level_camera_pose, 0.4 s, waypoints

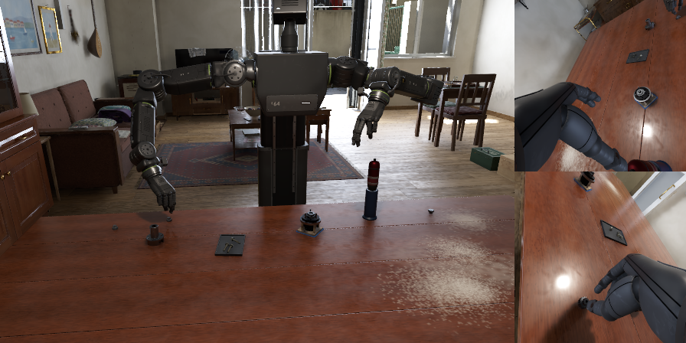R -304 539 1168, 0 100 0, 76 0 -65, 5, tips 13 26 104, 13 52 106, 5 36 61, -8 34 55, -18 33 49. L 323 304 1150, 0 100 0, 65 0 76, 81, tips 13 10 103, 20 -89 104, 5 -90 105, -8 -33 56, -18 -33 50. Base. Camera 582, 0 33 94, 100 1 0
R424635542500600500576500435005t500500500i500500500m500500500r500500500l500500500 L581576537500600500565500576081t500500500i500500500m500500500r500500500l500500500 B500500500

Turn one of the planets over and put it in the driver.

R424636542501600500576499435006t500499500i500501500 L581576537499600500565500576080i499501500
